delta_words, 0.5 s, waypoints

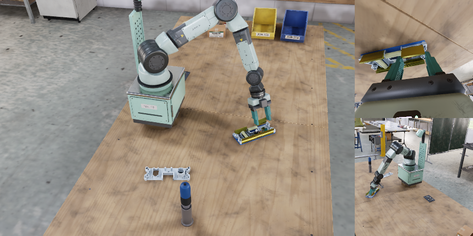R 348 1131 1296, 19 93 -31, 92 -6 38, 57. Camera 1183, -3 65 76, 100 5 0

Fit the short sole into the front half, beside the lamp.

R right 3 down 5 away 2 tipnear 2 tipleft 3 close 10
